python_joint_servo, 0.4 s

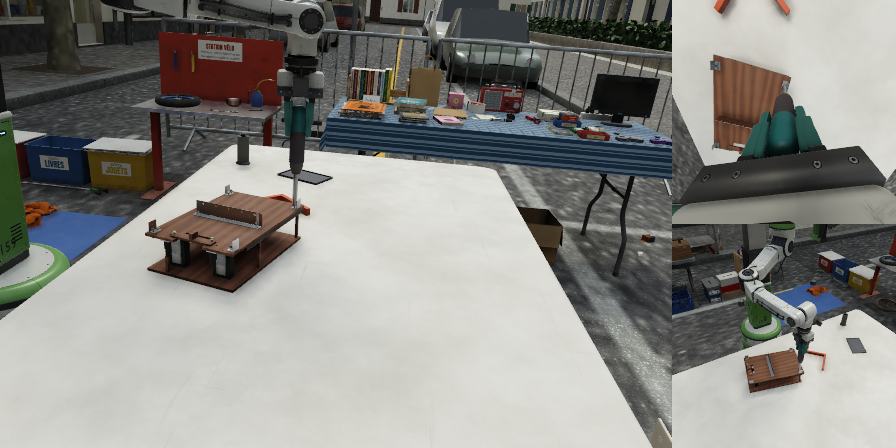R joints 61 80 -95 79 -99 84 -83, 839 -170 1016, 0 0 -100, 98 21 0, 32. Torso joints 549. Base. Camera 1051 -1331 1266, -9 93 -36, 99 13 7
arm.servo_j([1.062, 1.403, -1.658, 1.375, -1.722, 1.459, -1.454])
arm.gripper.move(0.032)
torso.move(0.549)
base.move(0.000, 0.000, 0.000)

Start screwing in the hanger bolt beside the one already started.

arm.servo_j([1.066, 1.403, -1.655, 1.379, -1.718, 1.456, -1.456])
arm.gripper.move(0.000)
